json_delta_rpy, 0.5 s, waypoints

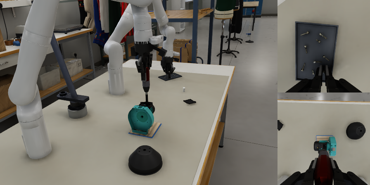R 415 -3 270, 0 0 -100, 2 -100 0, 30. L 291 660 29, 0 -1 -100, 86 -51 0, 6. Camera 821 -890 605, -41 82 -39, 90 42 -6

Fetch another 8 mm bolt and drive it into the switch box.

{"right": {"position": {"x": 0.1, "y": 0.1, "z": 0.3}, "rotation": {"roll": 0.1, "pitch": -0.1, "yaw": 0.0}, "grip": 0.00}, "left": {"position": {"x": 0.3, "y": 0.6, "z": -1.4}, "rotation": {"roll": 0.1, "pitch": -0.1, "yaw": 0.0}, "grip": 0.25}}
